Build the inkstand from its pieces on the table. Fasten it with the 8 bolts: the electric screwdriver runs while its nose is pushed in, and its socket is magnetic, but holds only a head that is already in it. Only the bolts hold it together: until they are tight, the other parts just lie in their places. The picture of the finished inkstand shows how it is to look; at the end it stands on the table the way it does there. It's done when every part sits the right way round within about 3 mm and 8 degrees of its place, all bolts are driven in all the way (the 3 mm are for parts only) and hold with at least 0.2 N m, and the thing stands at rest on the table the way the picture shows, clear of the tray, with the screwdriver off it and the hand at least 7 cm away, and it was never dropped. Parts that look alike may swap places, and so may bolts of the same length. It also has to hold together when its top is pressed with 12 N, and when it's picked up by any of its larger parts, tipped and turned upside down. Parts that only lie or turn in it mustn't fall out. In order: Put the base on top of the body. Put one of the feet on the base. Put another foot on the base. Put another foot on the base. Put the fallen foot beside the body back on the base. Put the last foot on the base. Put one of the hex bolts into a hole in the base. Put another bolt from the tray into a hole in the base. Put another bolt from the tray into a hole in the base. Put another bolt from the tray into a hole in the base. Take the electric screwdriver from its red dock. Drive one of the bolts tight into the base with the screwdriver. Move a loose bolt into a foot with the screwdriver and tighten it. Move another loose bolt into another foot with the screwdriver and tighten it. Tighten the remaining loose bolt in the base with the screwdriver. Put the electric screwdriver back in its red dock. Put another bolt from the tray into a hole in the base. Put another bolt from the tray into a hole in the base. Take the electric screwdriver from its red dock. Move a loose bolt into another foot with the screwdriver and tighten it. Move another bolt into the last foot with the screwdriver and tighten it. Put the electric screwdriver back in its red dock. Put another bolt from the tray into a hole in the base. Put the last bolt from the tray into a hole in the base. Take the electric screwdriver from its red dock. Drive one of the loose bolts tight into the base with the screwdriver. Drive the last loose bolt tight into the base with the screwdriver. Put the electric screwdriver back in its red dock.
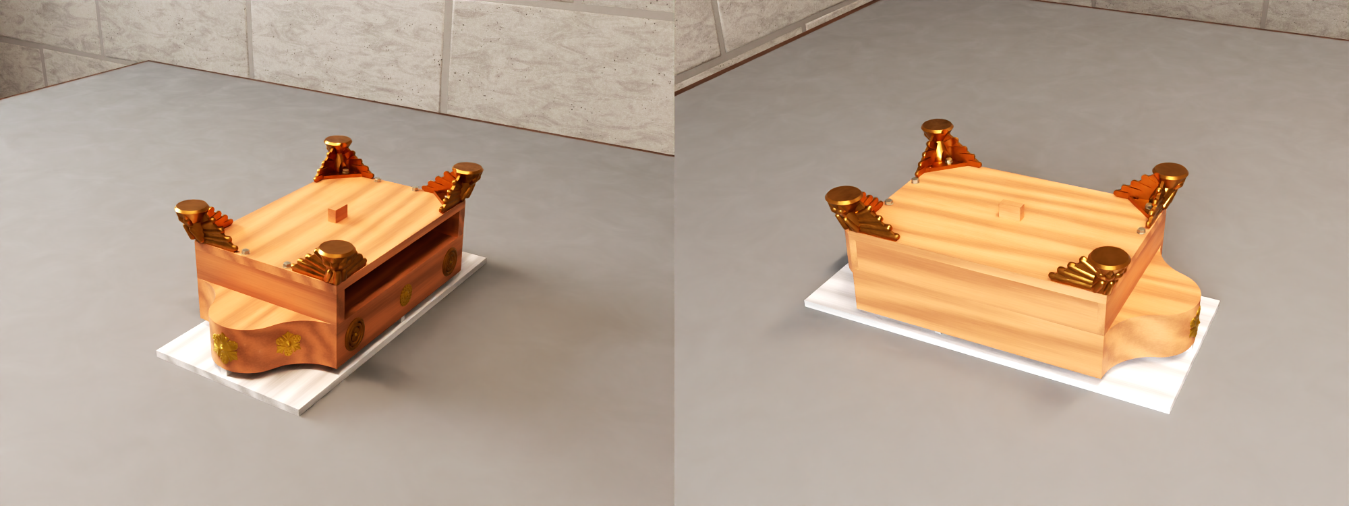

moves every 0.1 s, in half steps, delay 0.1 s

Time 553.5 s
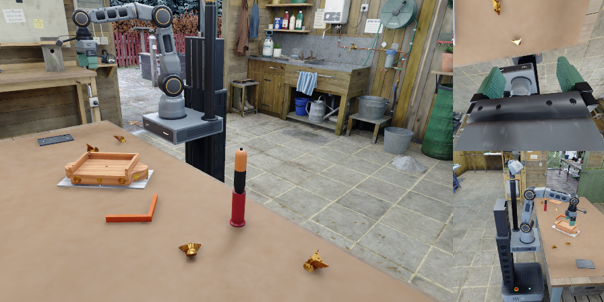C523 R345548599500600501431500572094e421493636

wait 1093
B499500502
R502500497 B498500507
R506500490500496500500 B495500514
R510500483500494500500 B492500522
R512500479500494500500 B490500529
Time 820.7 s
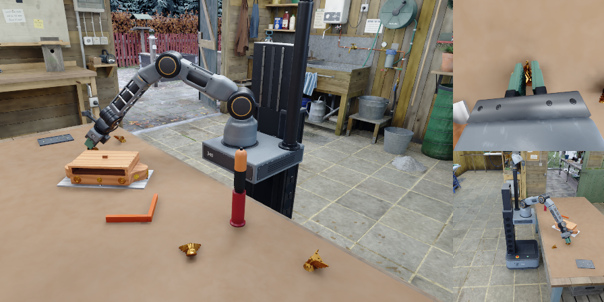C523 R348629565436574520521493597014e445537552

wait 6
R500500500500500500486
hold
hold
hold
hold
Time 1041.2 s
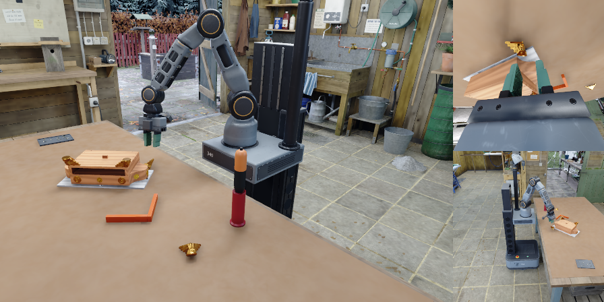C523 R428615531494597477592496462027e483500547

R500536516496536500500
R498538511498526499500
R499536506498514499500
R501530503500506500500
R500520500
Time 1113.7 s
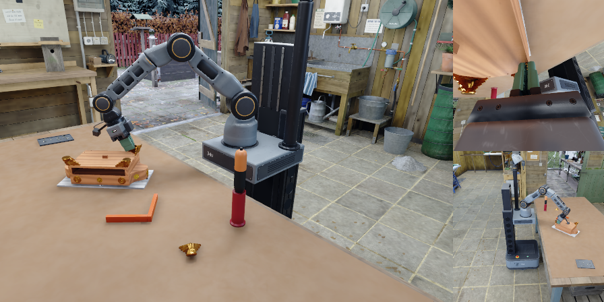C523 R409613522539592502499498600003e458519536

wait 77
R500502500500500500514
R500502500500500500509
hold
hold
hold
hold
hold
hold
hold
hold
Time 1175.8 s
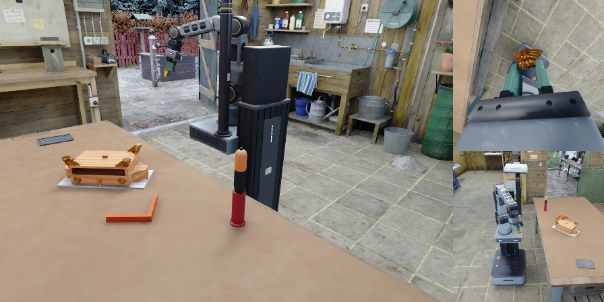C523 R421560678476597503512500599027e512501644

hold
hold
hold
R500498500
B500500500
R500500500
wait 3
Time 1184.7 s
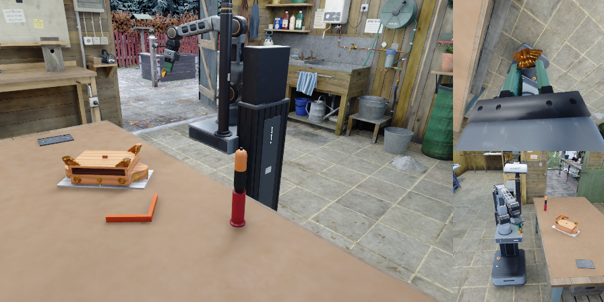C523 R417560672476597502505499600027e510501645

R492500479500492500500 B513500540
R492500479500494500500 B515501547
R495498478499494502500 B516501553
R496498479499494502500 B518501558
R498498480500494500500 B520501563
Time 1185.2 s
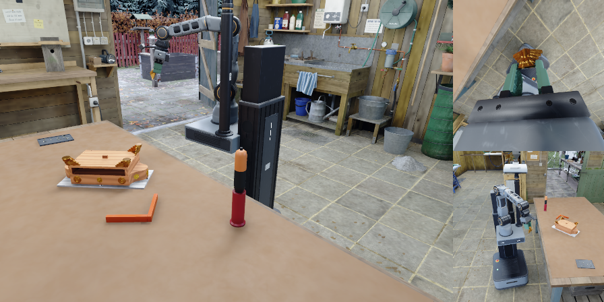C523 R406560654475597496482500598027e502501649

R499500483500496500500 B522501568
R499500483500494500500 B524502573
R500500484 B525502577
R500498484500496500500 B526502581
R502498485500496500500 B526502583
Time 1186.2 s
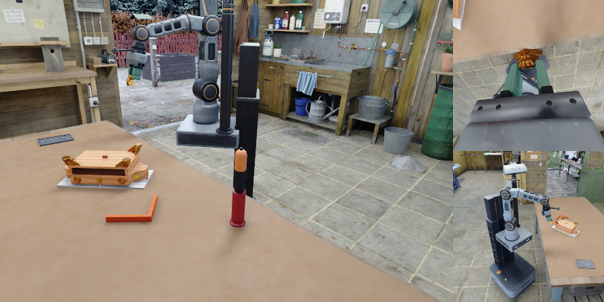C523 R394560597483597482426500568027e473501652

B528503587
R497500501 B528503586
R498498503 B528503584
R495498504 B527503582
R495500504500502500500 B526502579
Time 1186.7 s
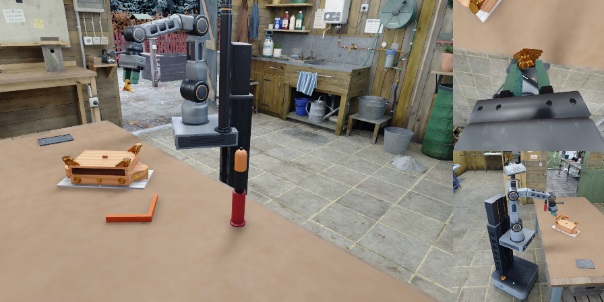C523 R400560569490597478409500541027e458501646

R495500504 B525502575
R491500507499504502500 B523502572
R491498507 B522502569
R493498508500504500500 B520502564
R489500507500504500500 B519502559
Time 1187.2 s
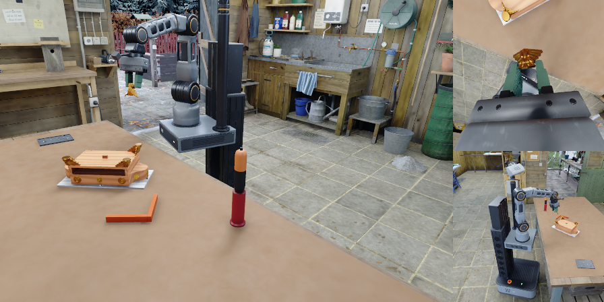C523 R409560550495597476402500519027e448501638

R486500508500504500500 B517502553
R483498509500504500500 B515502547
R481498508500506500500 B513501540
R481498508500506500500 B511501534
R480500509500506500500 B509501528
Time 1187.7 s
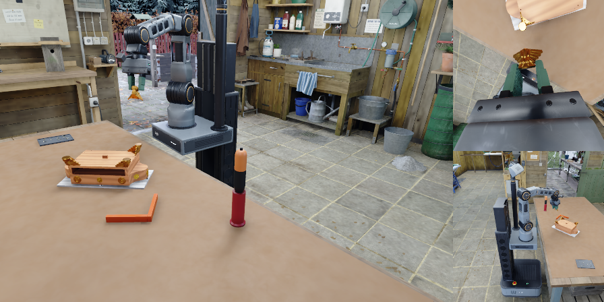C523 R414560540498597475400500507027e443501632

R480500509500506500500 B507501523
R481500508499506502500 B504501516
R479498508499506502500
R478498510500506500500
R481498508500506500500
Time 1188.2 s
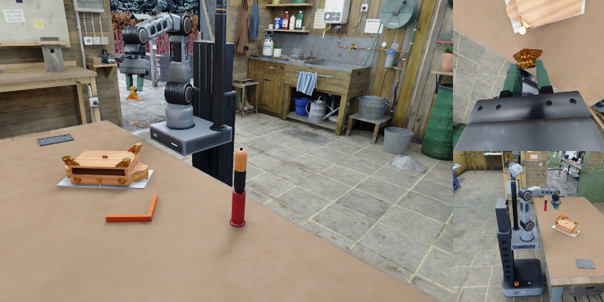C523 R412560539498597475400500508027e442501630

R488500504
R496500502500502500500
hold
R497498501
hold
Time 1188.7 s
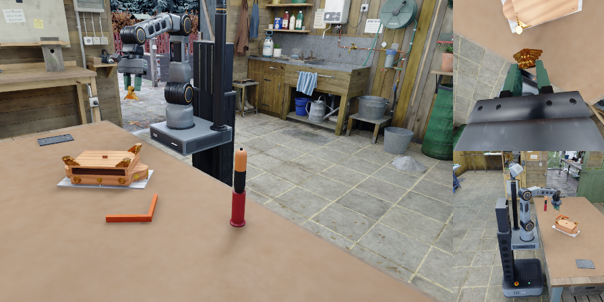C523 R410560540497597475401500510027e443501631

hold
hold
hold
B500500500
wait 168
R496502500502504497500
R492506498502510492500
R484514495504520486500
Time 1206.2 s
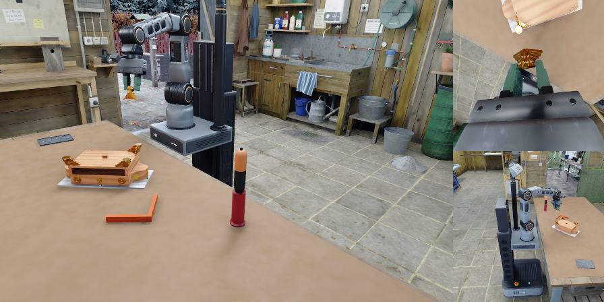C523 R409561539499597477401502513027e442501629

R477520491505530480500
R469528489509542473500
R463534485512550468500
R460536485512554465500
R458536484513556463500
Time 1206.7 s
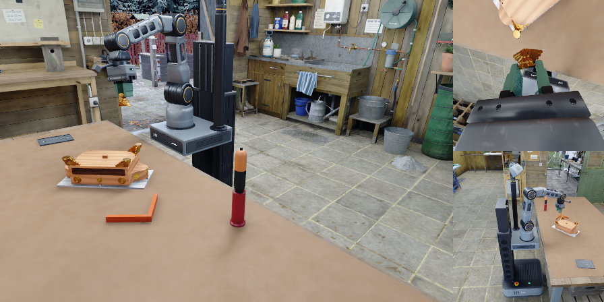C523 R401568536515597482416522550027e435502617

R459536482513556463500
R457538481513556463500
R459536482511556462500
R459534482511556462500
R459534480513556463500
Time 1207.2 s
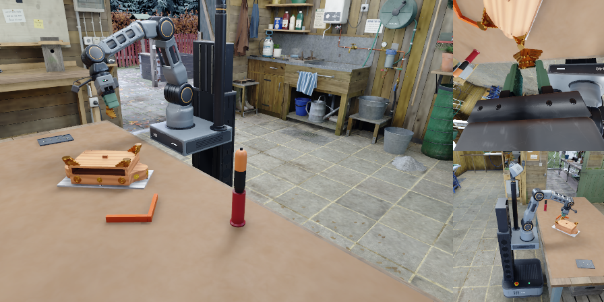C523 R391577532538590480462535585027e423507604

R457536479513556463500
R456536480513556463500
R456534480512556465500
R457534481513556463500
R456534480511556462500
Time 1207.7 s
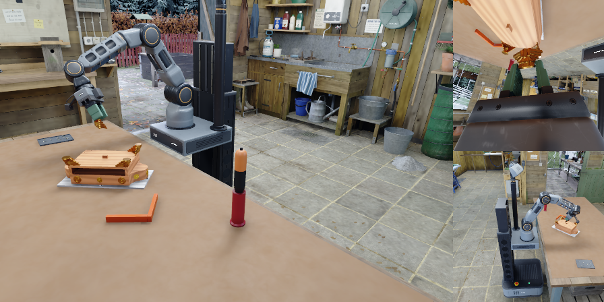C523 R380587526553578467520527594027e410514597

R454536479511556462500
R454536479512556465500
R459536482511548469500
R466536487509540473500
R476538490505530480500
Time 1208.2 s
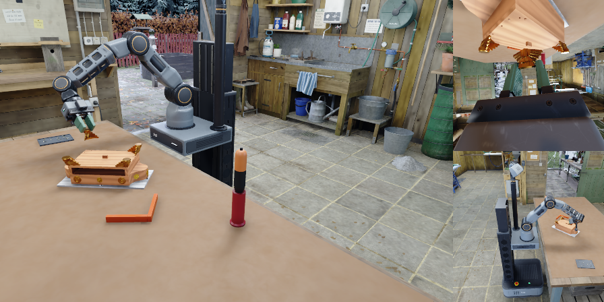C523 R369596521555566449564505576027e399522593

R484538492503520488500
R492534498501510494500
R497528501501504498500
R499520502
R500512500
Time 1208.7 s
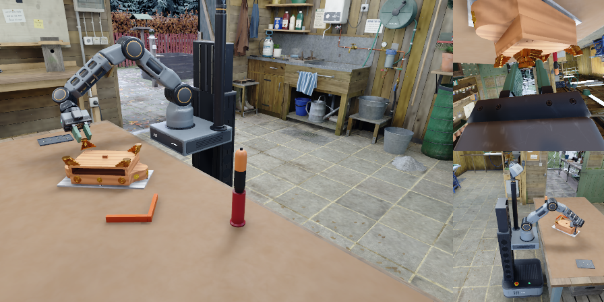C523 R367604521554563445572499570027e396526592

hold
hold
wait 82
R500500500
R499506502505502503500
R498510503509502505500
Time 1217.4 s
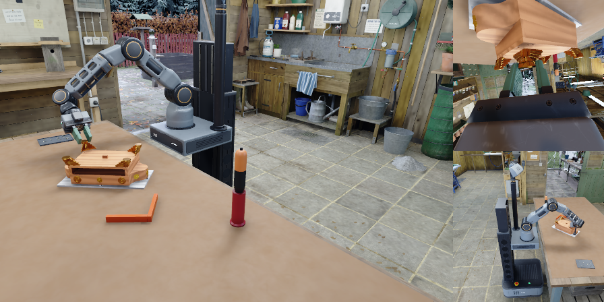C523 R367606521553565446572499570027e396526591

hold
hold
R501500498
R501502498
hold
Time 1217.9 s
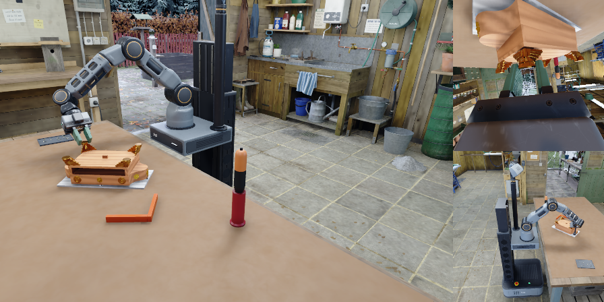C523 R367607521552567447572499569027e396526591

R502502501
R501500503
hold
R499502502
hold
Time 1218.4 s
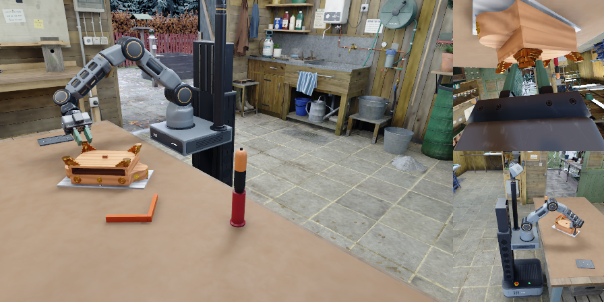C523 R367607521552567447572499569027e396526591

hold
R497500501
R498500499
hold
hold
R500502500
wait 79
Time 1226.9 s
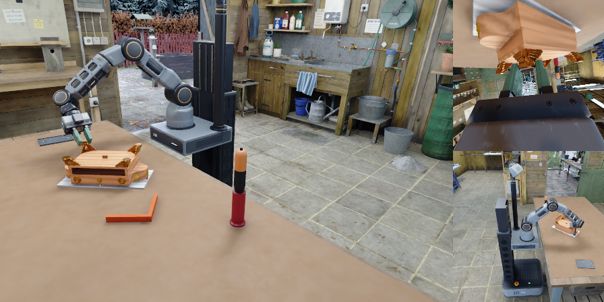C523 R367607521552567447572499569027e396527591

hold
hold
R500502500500500500514
R500502500500500500508
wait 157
R500498500500500500505
R499496502
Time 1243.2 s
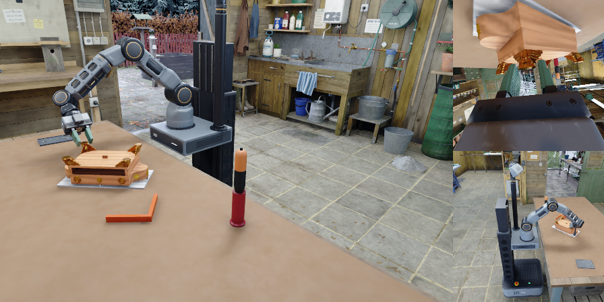C523 R367607521552567447572499569035e396527591

R494492506500500500507
R489488510
R487482513500500500511
R484476516
R478470522
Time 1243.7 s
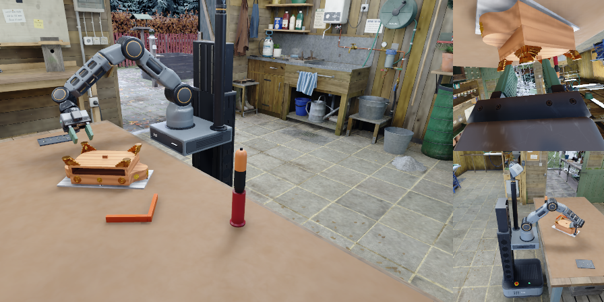C523 R364604524552567447572498569047e395525593

R470472531500502500500
R462480540498506499500
R453488551498512499500
R442500561496516500497
R433512572494518499507
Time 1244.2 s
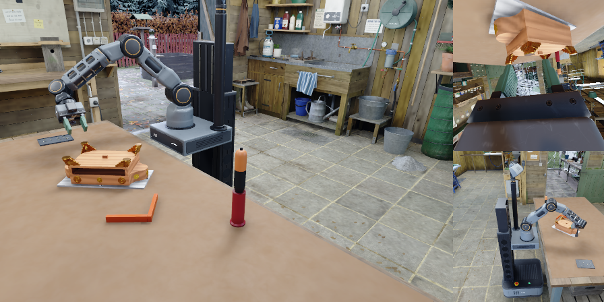C523 R353599535548566442577499564047e393524600

R429522579495520497504
R427526582495524497500
R426526584494524499504
R424526583494524499500
R424528583494524499490
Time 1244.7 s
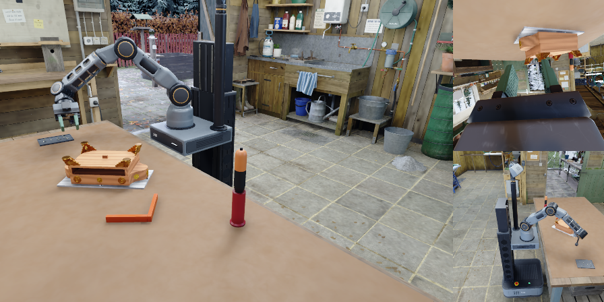C523 R334605556537561430588501547044e384529610

R427528582494524499500
R425528581494522499500
R425528581495522497490
R424528580495524497495
R424526580494524499500
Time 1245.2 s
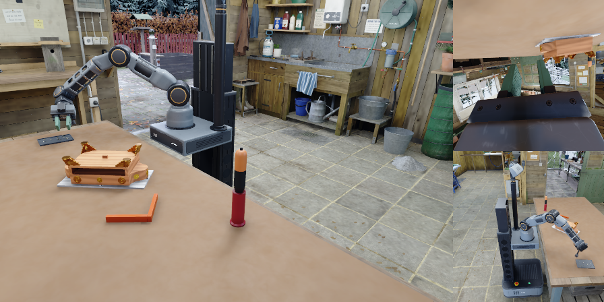C523 R314613577523556420596500528029e374539622

R425526581494524499497
R426526584494524499500
R432526578494522499500
R444528566494518499500
R457532551497514498497
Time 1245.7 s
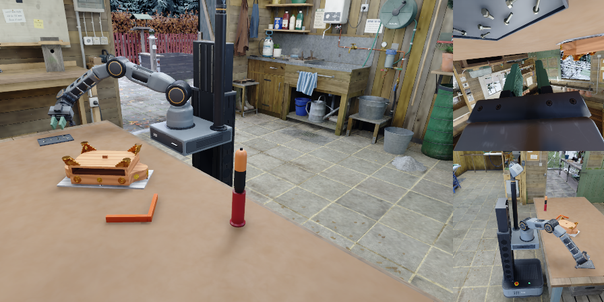C523 R296620597508551414600500509026e367555633

R470534534498510499500
R481536519500508500500
R493532508
R499524502
R500516500
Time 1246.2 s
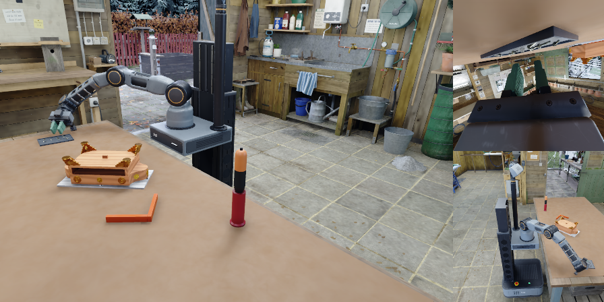C523 R292628602503550414600499503023e365563636

R501512498
hold
hold
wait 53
R500500500500500500496
R499500502500498500500
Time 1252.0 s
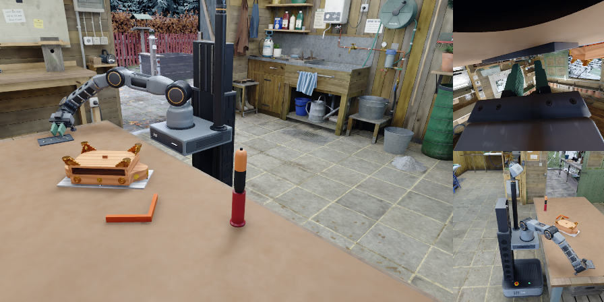C523 R292629602503551414600499503023e365564636

R499502502500496500489
R497506501500494500500
R497508501500494500496
R497508501500494500500
R498504499
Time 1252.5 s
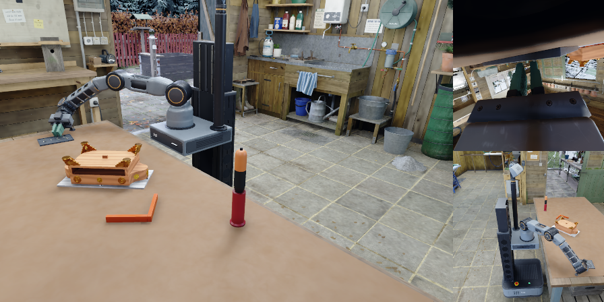C523 R292631603507551414600499508010e364569636

R498506499499498502500
hold
R500506500
R500506500
R500506500
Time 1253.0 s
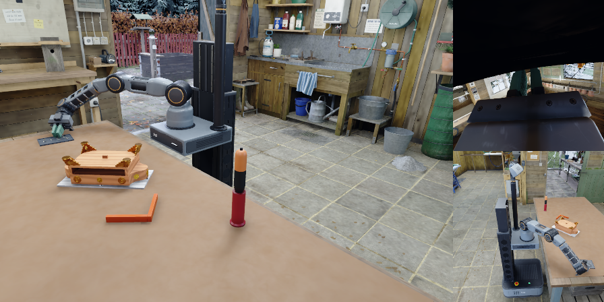C523 R291632602508550414600500509010e364571636

R500504500
R500504500
R500506500
hold
R500500500
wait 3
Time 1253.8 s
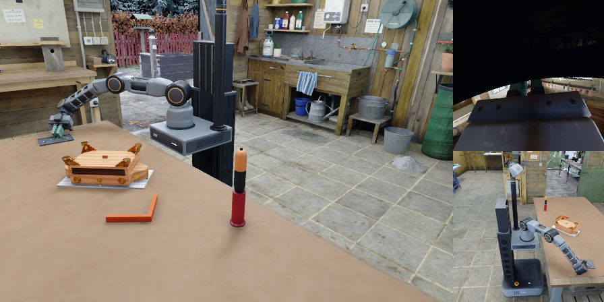C523 R291632602508550414600500509010e363571636

hold
hold
hold
hold
hold
hold
hold
hold
hold
hold
hold
hold
hold
hold
hold
hold
hold
hold
hold
hold
hold
hold
hold
hold
hold
hold
hold
hold
hold
hold
hold
hold
hold
hold
hold
hold
R500500500500500500490
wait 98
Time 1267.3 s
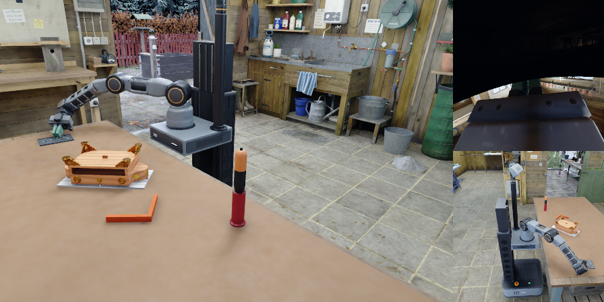C523 R291632602508550414600500509006e363571636

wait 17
R500496500
R503492499
R508484495503498499500
R513476489505494499500
R525470478510488499500
R541468464514484499500
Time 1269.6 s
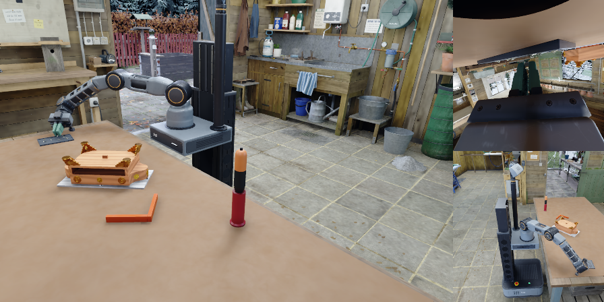C523 R294628600511553416599499513006e364564634

R559468452520478502500
R577470441526470504500
R588474436529466506500
R590476435530464509500
R590476435529464510500
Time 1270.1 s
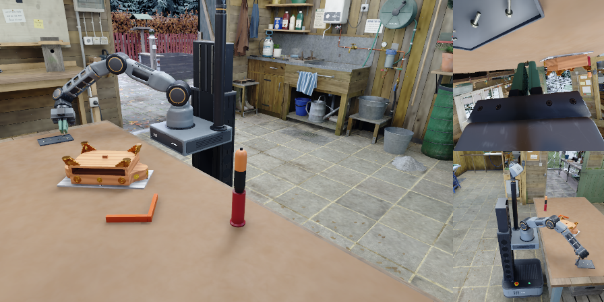C523 R314620586527571435593498537006e373542623

R590476435528464512500
R588478436527464514500
R588480436526462515500
R586480435523462516500
R586480435522462518500
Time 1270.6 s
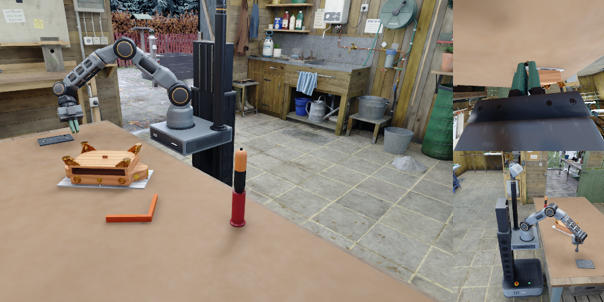C523 R337615569533587464576498565006e387525609

R584480434520460521500
R584482434517460522500
R584484434516460524500
R581484435513460524500
R580484434513458524500
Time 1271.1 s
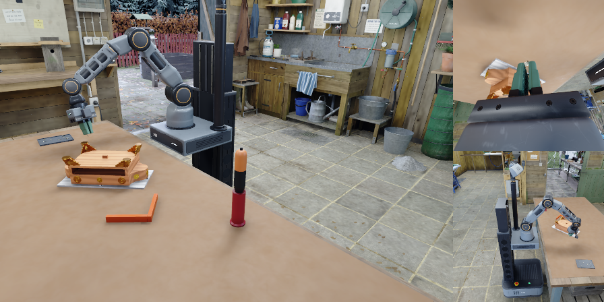C523 R358610552522597489549499587006e405515600

R581484432511458525500
R582484430508458526500
R584486429505458526500
R583486428503456525500
R581486427502454524500
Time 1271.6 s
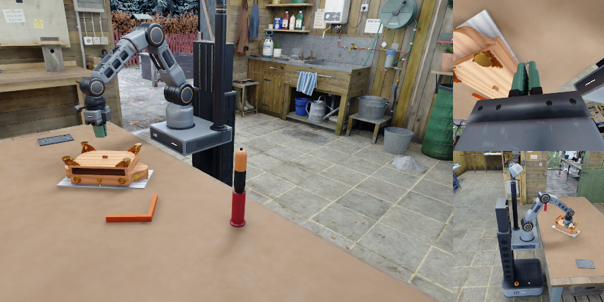C523 R380607534500600500512500599006e419512594

R579486426499454525500
R582490426497454524500
R585490425497454524500
R582490426494452525500
R578492428492454521500
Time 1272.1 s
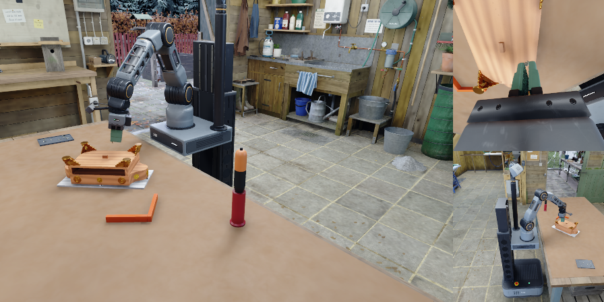C523 R401604515478597494470500595006e431512589

R573494432491458518500
R564502445493464515500
R550512460494472513500
R532522475496482507500
R517530487498490503500
